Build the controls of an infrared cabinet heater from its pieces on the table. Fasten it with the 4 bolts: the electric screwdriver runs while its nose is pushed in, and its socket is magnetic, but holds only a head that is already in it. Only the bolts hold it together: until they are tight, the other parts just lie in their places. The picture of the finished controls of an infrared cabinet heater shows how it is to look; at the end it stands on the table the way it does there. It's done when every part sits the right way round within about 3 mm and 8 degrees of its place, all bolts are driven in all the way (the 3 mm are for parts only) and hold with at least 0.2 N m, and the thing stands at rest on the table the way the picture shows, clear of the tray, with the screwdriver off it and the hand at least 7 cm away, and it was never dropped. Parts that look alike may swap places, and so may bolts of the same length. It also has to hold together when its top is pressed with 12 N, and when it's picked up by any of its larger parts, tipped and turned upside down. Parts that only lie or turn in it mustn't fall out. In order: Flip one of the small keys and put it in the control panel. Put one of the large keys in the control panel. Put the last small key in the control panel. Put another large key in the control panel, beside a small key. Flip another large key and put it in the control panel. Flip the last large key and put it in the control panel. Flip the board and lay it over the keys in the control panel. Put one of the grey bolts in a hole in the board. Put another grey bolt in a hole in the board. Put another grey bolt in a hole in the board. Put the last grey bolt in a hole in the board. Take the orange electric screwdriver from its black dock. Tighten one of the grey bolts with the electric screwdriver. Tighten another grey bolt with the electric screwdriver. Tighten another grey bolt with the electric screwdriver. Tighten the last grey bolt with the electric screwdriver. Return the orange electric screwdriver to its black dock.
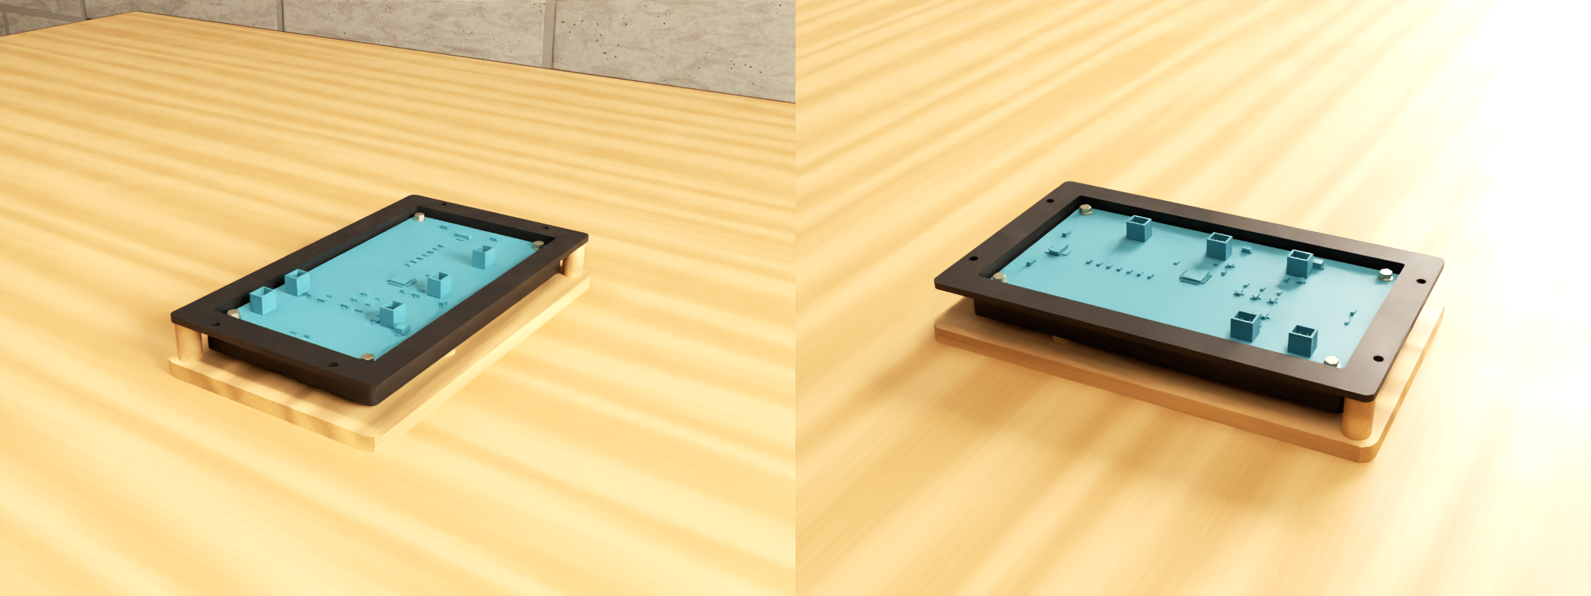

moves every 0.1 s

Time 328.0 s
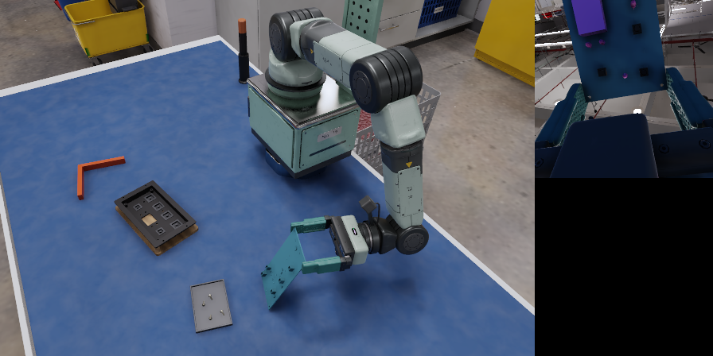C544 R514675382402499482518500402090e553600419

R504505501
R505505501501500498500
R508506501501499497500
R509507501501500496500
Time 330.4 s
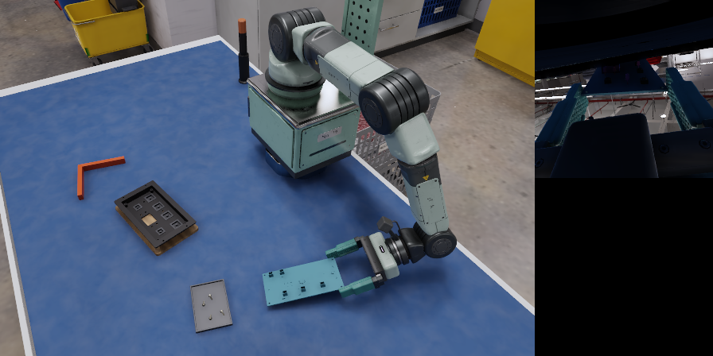C544 R536705386408536482519500402089e558613420

R501509501501500497500
R500508501501500497500
R500507501
R500504500500500498500
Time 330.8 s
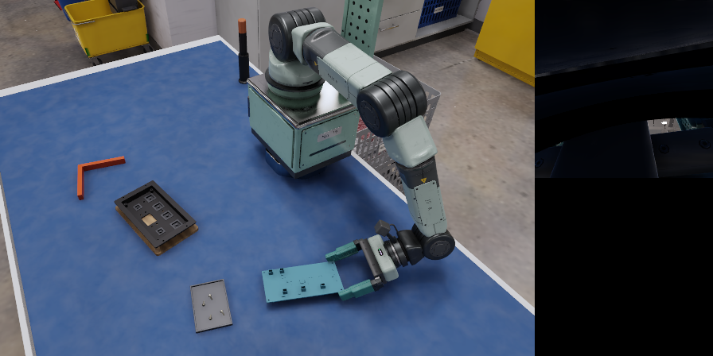C544 R536708387410539483519500402089e557614420

hold
hold
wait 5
R500500500500500500514
hold
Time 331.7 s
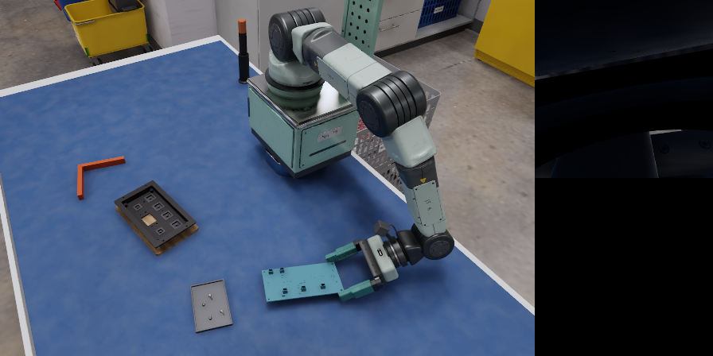C544 R536709387410540483519500402089e557613420

hold
hold
hold
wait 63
R499494500
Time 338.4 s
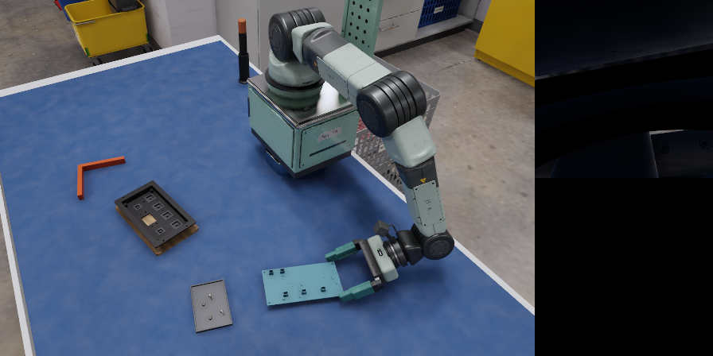C544 R536708387410540483519500402094e557613420

R499486499500500499500
R497482497501501493500
R493483496503501485460
R488484494504501478460
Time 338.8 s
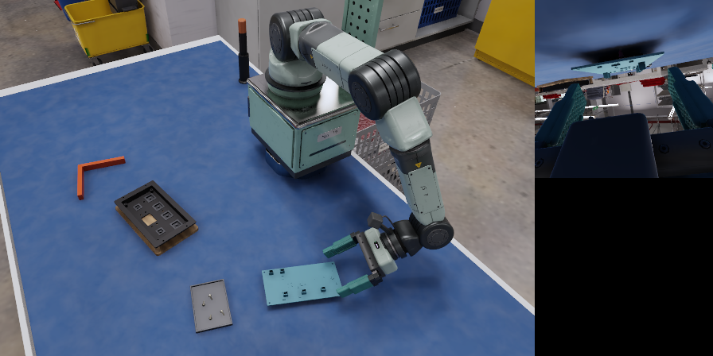C544 R534702385417554485518500402089e552602418

R486486493505501473460
R484488492505501470460
R483490491505502468460e427459503
R484493492505502469469
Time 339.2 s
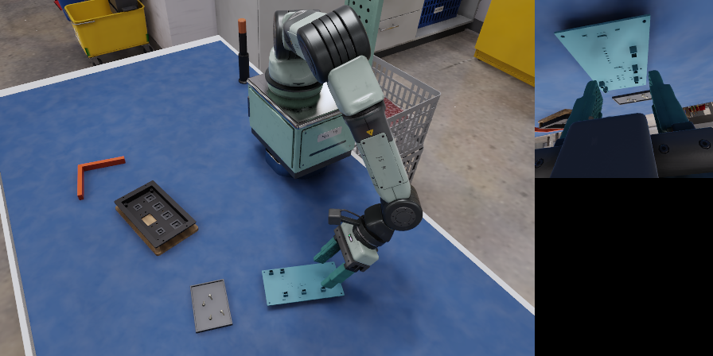C544 R528697382447584491516500401054e527583418

R483494491505501469500
R484497491505501469500
R486501492505501471500
R488505493503501476500
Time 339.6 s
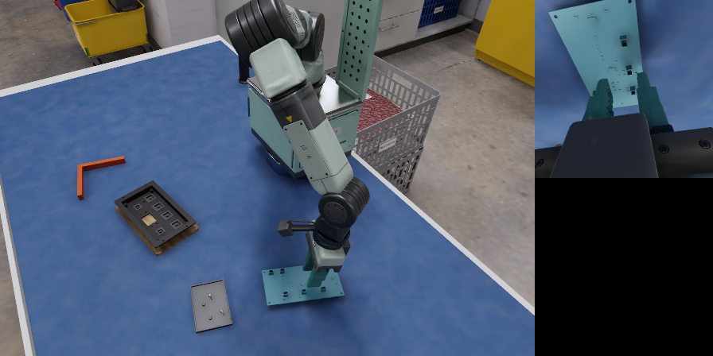C544 R522696379485599498515501401024e497578422

R489507494502501482500
R493509495502501488500
R498511498
R499509499
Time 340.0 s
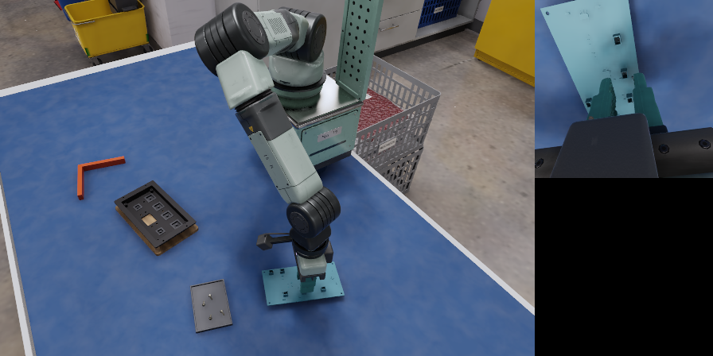C544 R519700377500600501514501401023e484584424

R500504500
hold
hold
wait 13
R500506500
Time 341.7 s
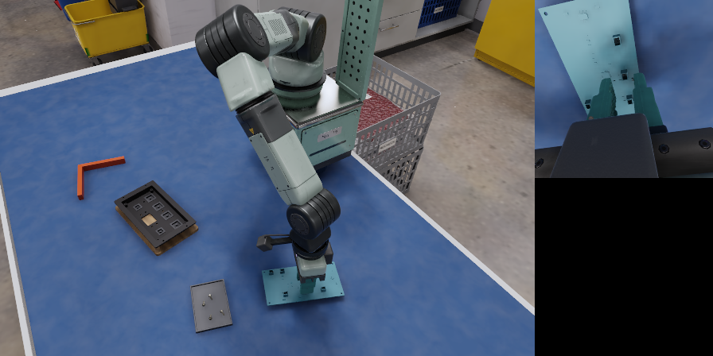C544 R519701377499600501514501401023e485585423

R500512500499499499500
R500514500
R500511500
R501509499
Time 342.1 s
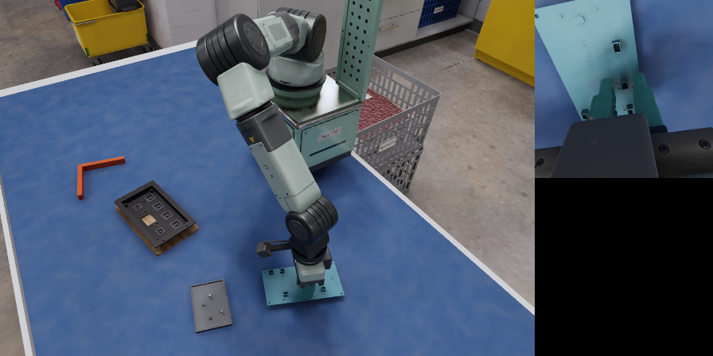C544 R519706377500600500515500401023e485588422

R500508499
R500506500
hold
hold
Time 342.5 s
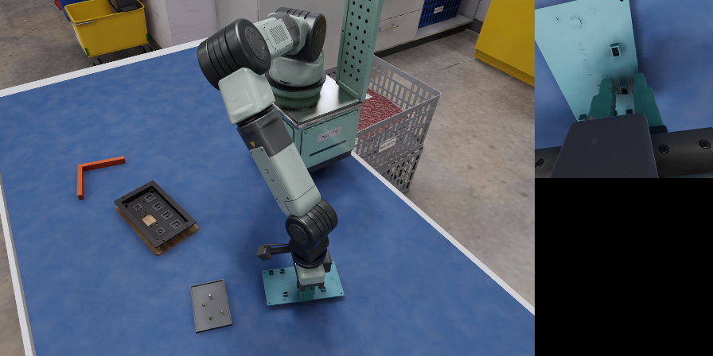C544 R519708377500600500515500401023e485590421

R500500500500500500477
hold
hold
hold
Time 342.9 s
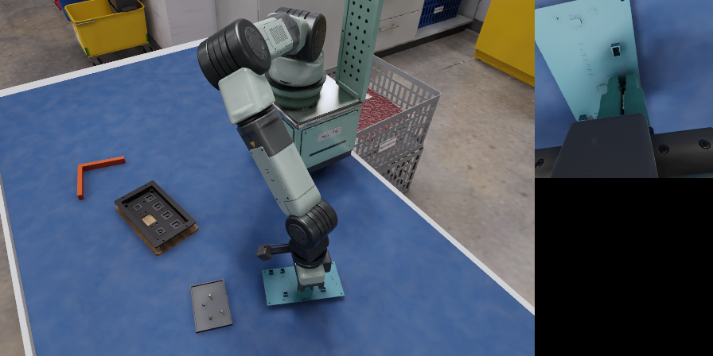C544 R519708377500600500515500401007e485590421

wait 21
R500499500
R499492500
R499483500500501500500
R495480503500507500500
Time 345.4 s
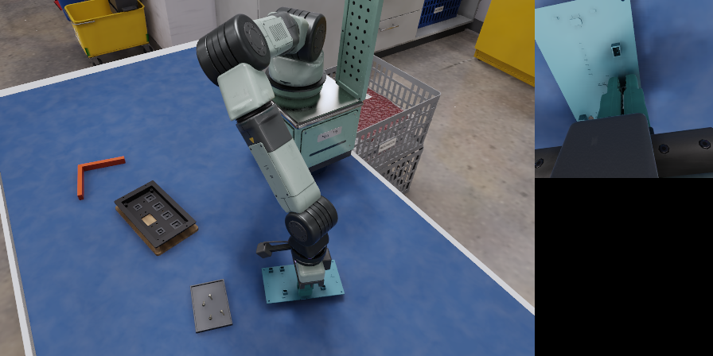C544 R519705377500600500515500401007e485587422

R490483507500515500500
R484488511500523500500e493484510
R481491513501528500500
R478491515501532500500
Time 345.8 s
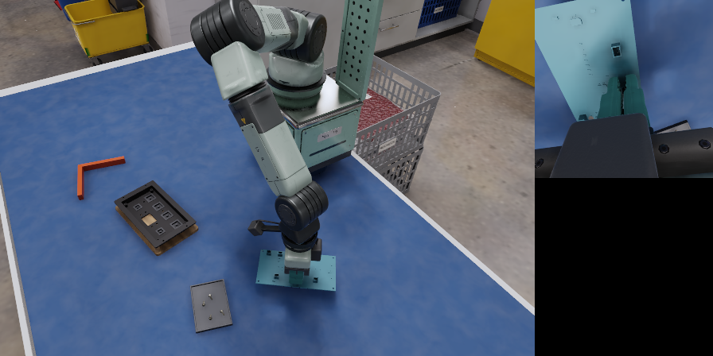C544 R513699381500600500485500401007e482580427

R478492516500532500500
R478492516500533500500
R477491516500533500500
R477491516500534500500
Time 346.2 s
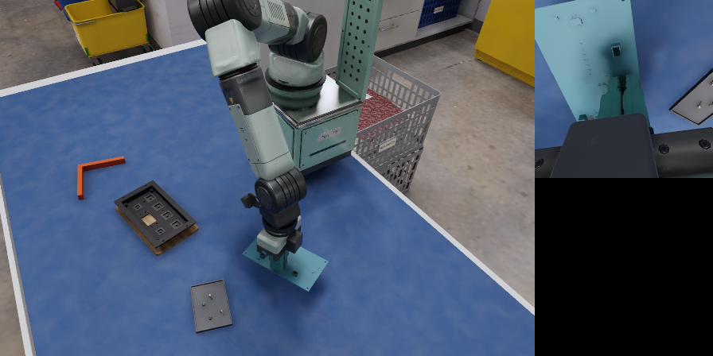C544 R505696387500600499446499416007e482572432

R478493517501533500500
R476494517501533500500
R475495517500532500500
R475495517500533501500
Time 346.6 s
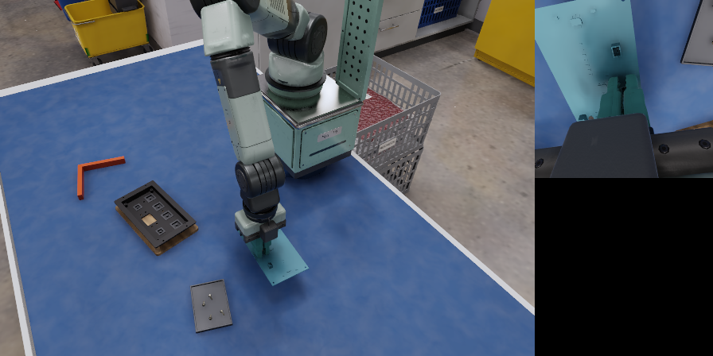C544 R495693394499600500413499451007e481565436

R476496517500533501500
R475497517500533500500
R474497518500533500500
R474497519501534500500
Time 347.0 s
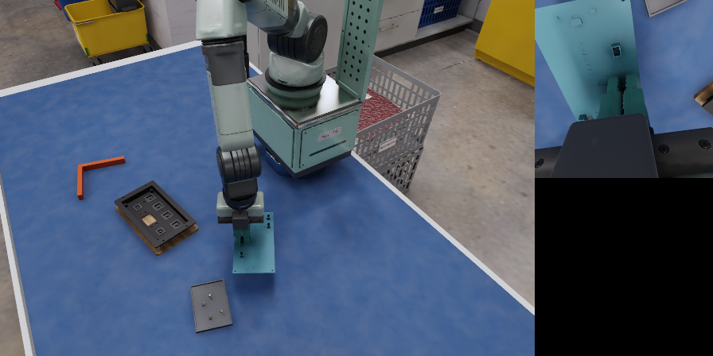C544 R484692402499600500400499503007e481561440

R475498518501533500500
R474499518500533500500
R475499518500532500500
R475498519500534500500
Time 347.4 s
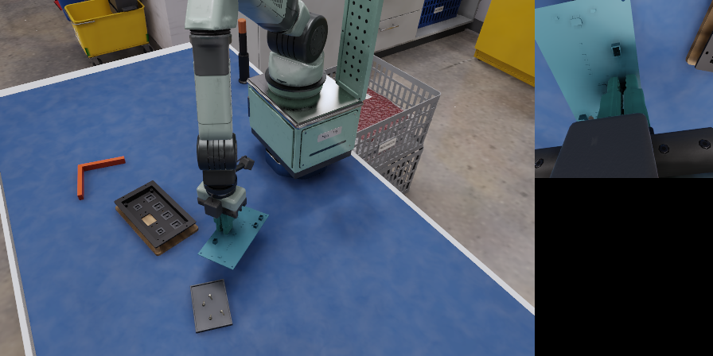C544 R473691409499600501413498549007e479559444

R475497518500534500500
R475498517500532500500
R475499517500532500500
R474500518500533500500e489500509
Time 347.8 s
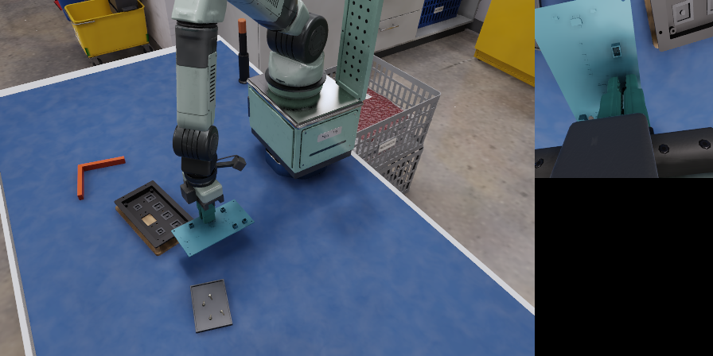C544 R462690417499600501446498584007e475557448

R474502518500533501500
R473503518500533500500
R474503518500533500500
R473503519500533500500
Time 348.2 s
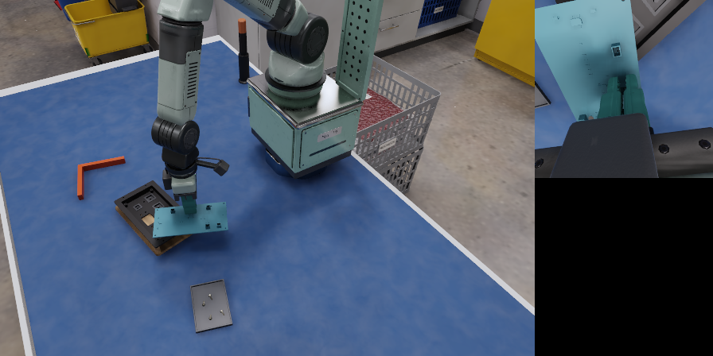C544 R453691423500600502486498599007e471558451

R474504519500532500500
R474505518500532500500
R474507519501533500500
R475507518500532500500
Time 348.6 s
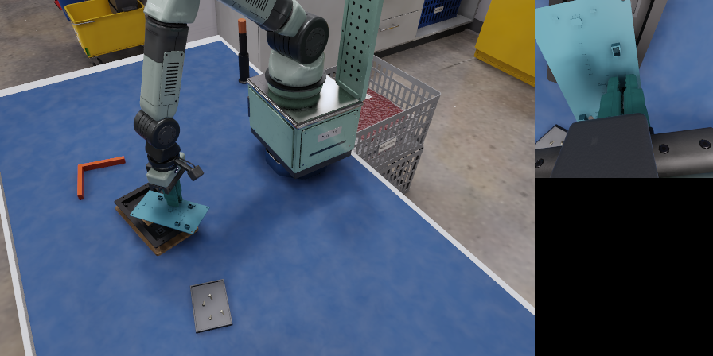C544 R440693432501600502539498592007e466560453

R476507517500530500500
R479507515500525500500
R484507511500519501500e489507505
R491509507500511501500
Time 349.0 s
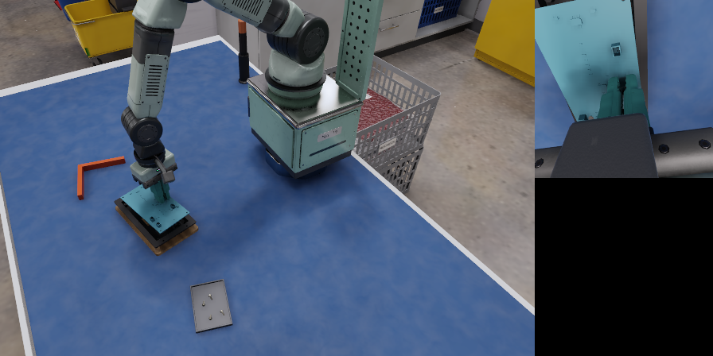C544 R432696438501600502570498572007e460564455

R497510503500504500500
R500508500500501500500
hold
hold
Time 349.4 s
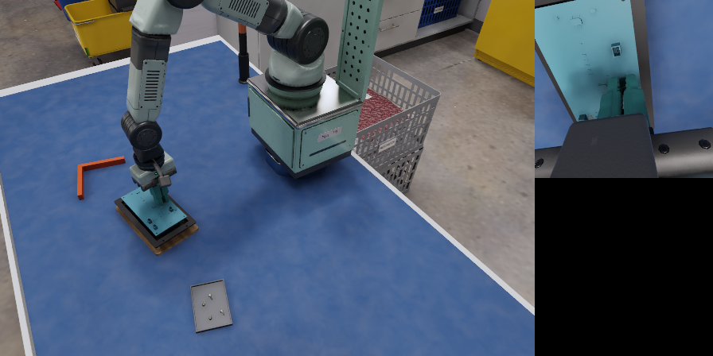C544 R431700439501600502573498569007e458566455

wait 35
R500501500
R499503500
R499504500
R500505500
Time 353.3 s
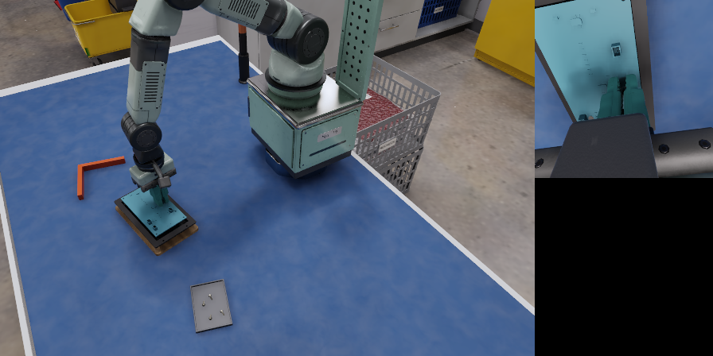C544 R431700438501600502572498569007e458567455

R500505500
R500504500
R500503500
hold
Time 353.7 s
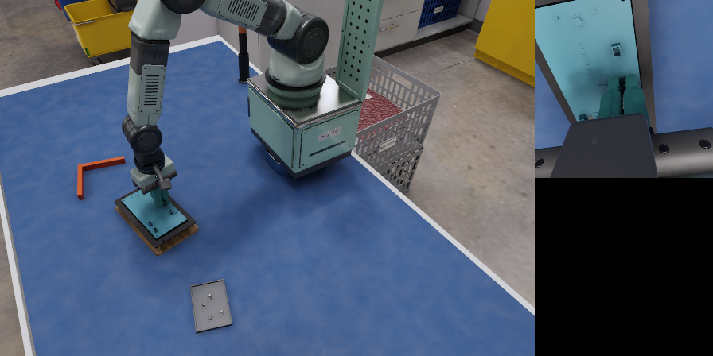C544 R431702438501600502572498569007e457568454

R500502500
R500502500
R500503500
R500503500
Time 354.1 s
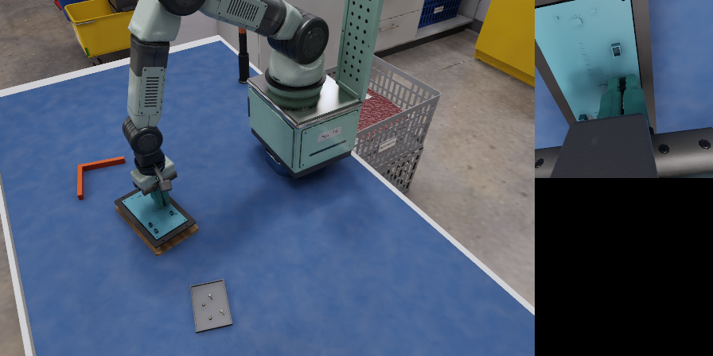C544 R431703438501600502572498569007e457569454

R500503500
R500502500
R500502500
R500502500
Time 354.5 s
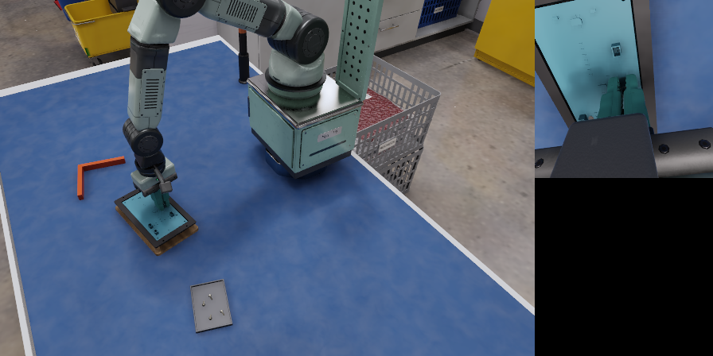C544 R431704438501600502572498569007e456570454

R500503500
hold
R500502500
hold
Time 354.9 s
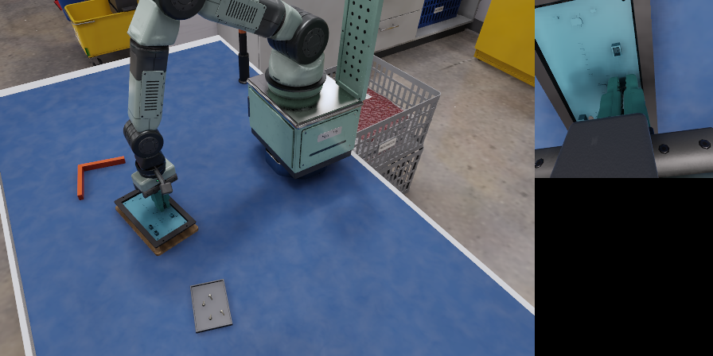C544 R431705438501600502572498569007e456571453

hold
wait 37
R500501500500500500515
R500501500500500500512
hold
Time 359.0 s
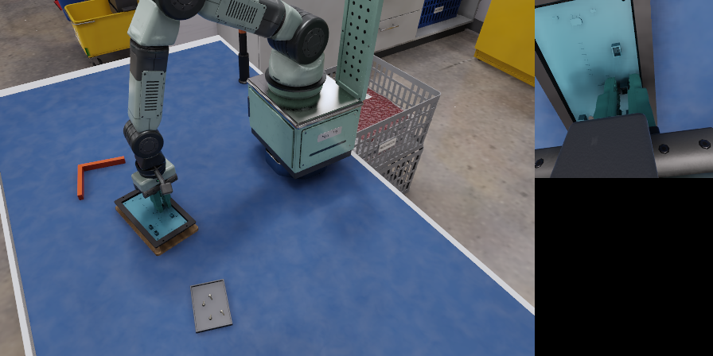C544 R431705438501600502572498569014e456571453

hold
hold
R500495500
R501486499
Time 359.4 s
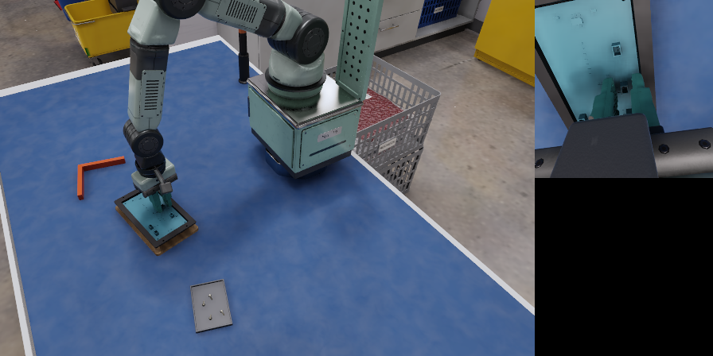C544 R431704438501600502572498569019e456570453

R501481499
R500483500
R500488500
R500495500
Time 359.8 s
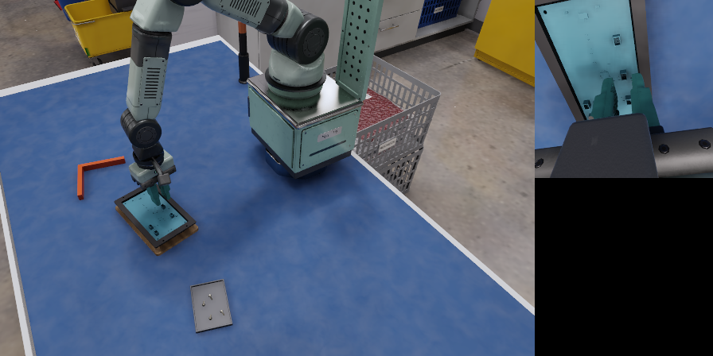C544 R431698438501600502572498569019e459565455

hold
hold
hold
R500500500
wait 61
R500498499
R501493498500501500500
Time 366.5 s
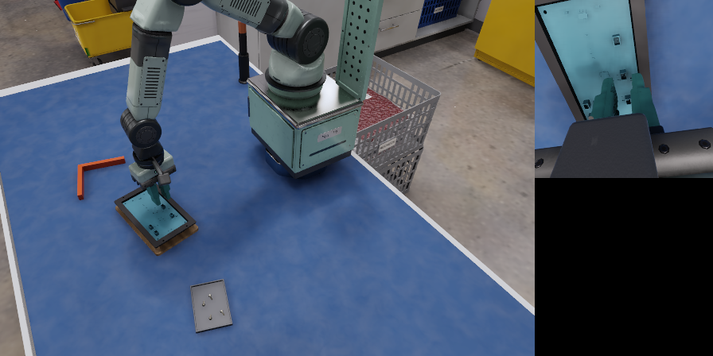C544 R431698438501600502572498569019e459565455

R503488493499502500500
R508488484499505499500
R513491474499507499500
R517492465499509499500
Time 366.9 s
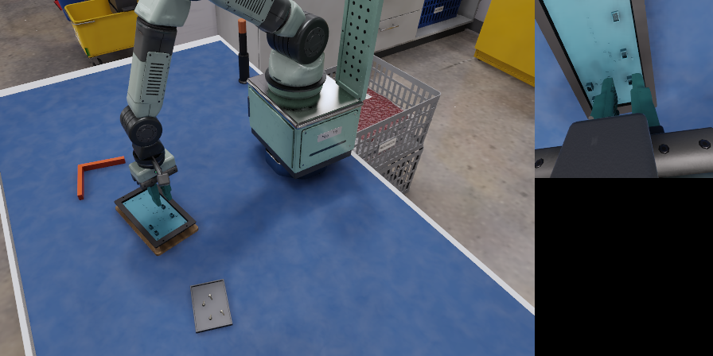C544 R434693432502600500577498564019e464562453

R520491458499511499507
R523492453498512499500
R524494451498512500500
R525498450498512500500
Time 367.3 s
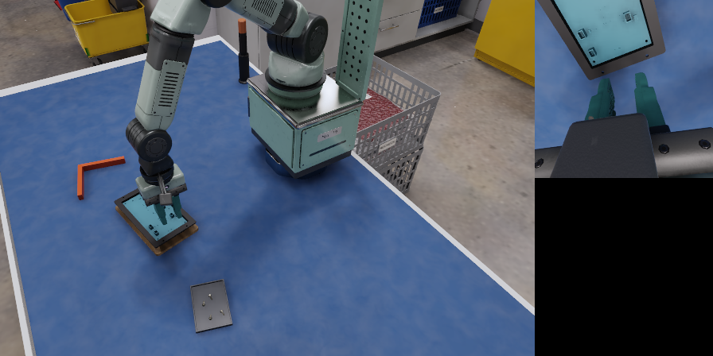C544 R443690413503600498586499551026e474562444

R524501450498512499500
R522503452498512499500
R522504453498511500500
R523507451498511500500
